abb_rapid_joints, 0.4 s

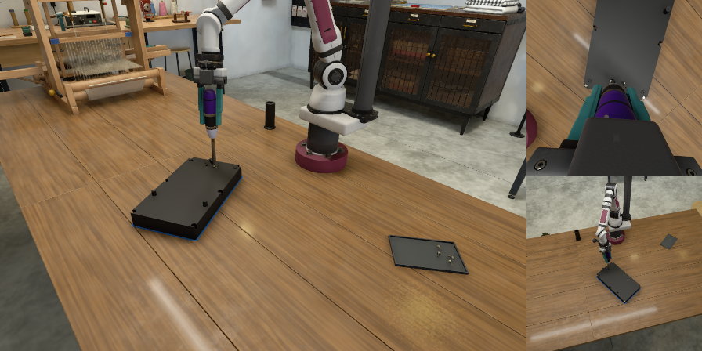R joints 29 13 115 -1 56 -91, 336 -131 189, 16 13 -98, 61 -79 0, 34. Camera 803 615 538, -57 -64 -52, -75 66 1
MoveAbsJ [28.6,13.2,114.6,-0.5,56.4,-90.9], vmax, fine, tool0;
g_MoveTo 34.4;

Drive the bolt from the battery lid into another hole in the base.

MoveAbsJ [28.6,13.7,115.0,0.0,55.2,-90.8], vmax, fine, tool0;
g_MoveTo 0.0;
